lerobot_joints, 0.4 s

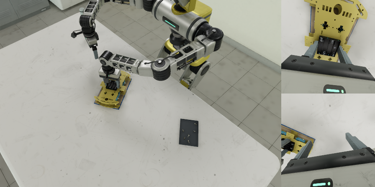R joints 85 64 -84 105 -92 92 -124, 429 -309 898, 0 -1 -100, -26 -97 0, 110. L joints 82 -6 -94 61 -95 85 100, 465 -77 820, -2 3 -100, 54 -84 -3, 63. Torso joints 356. Base. Camera 858 651 1822, -38 -46 -80, -76 65 -1
{"right_j1.pos": 85.0, "right_j2.pos": 63.9, "right_j3.pos": -84.2, "right_j4.pos": 105.0, "right_j5.pos": -91.9, "right_j6.pos": 92.0, "right_j7.pos": -124.0, "right_grip.pos": 100, "left_j1.pos": 81.8, "left_j2.pos": -5.6, "left_j3.pos": -94.5, "left_j4.pos": 61.1, "left_j5.pos": -95.0, "left_j6.pos": 84.7, "left_j7.pos": 100.2, "left_grip.pos": 57, "t1.pos": 355.9, "forward.pos": 0.0, "left.pos": 0.0, "turn_left.pos": 0.0}

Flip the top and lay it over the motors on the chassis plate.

{"right_j1.pos": 85.0, "right_j2.pos": 63.9, "right_j3.pos": -84.2, "right_j4.pos": 104.9, "right_j5.pos": -91.9, "right_j6.pos": 92.0, "right_j7.pos": -124.0, "right_grip.pos": 100, "left_j1.pos": 81.6, "left_j2.pos": -5.1, "left_j3.pos": -94.7, "left_j4.pos": 61.8, "left_j5.pos": -95.2, "left_j6.pos": 84.5, "left_j7.pos": 100.4, "left_grip.pos": 48, "t1.pos": 355.8, "forward.pos": 0.0, "left.pos": 0.0, "turn_left.pos": 0.0}
